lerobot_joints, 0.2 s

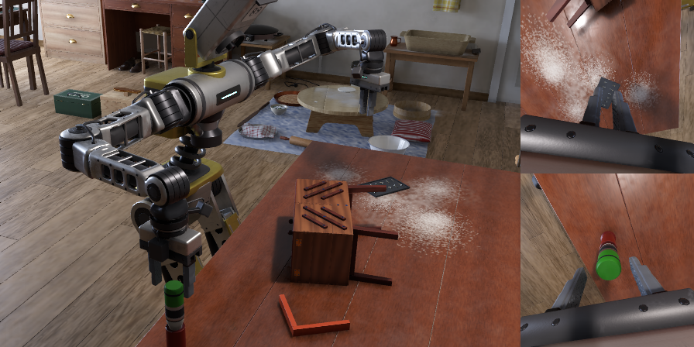R joints 122 87 -119 77 -88 93 -100, 363 -586 206, 0 1 -100, 100 0 0, 66. L joints 123 65 -105 106 -73 100 -68, 400 310 311, 0 0 -100, -94 33 0, 17. Torso joints 396. Base. Camera 987 -1352 885, -45 79 -41, 86 50 2
{"right_j1.pos": 122.2, "right_j2.pos": 86.6, "right_j3.pos": -119.4, "right_j4.pos": 76.9, "right_j5.pos": -88.2, "right_j6.pos": 93.4, "right_j7.pos": -99.9, "right_grip.pos": 60, "left_j1.pos": 122.6, "left_j2.pos": 64.6, "left_j3.pos": -104.8, "left_j4.pos": 106.2, "left_j5.pos": -72.9, "left_j6.pos": 100.2, "left_j7.pos": -68.0, "left_grip.pos": 15, "t1.pos": 395.5, "forward.pos": 0.0, "left.pos": 0.0, "turn_left.pos": 0.0}

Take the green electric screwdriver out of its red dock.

{"right_j1.pos": 118.3, "right_j2.pos": 86.9, "right_j3.pos": -120.9, "right_j4.pos": 77.2, "right_j5.pos": -87.3, "right_j6.pos": 88.0, "right_j7.pos": -99.9, "right_grip.pos": 60, "left_j1.pos": 122.6, "left_j2.pos": 64.5, "left_j3.pos": -104.8, "left_j4.pos": 106.2, "left_j5.pos": -73.0, "left_j6.pos": 100.3, "left_j7.pos": -67.8, "left_grip.pos": 15, "t1.pos": 395.5, "forward.pos": 0.0, "left.pos": 0.0, "turn_left.pos": 0.0}
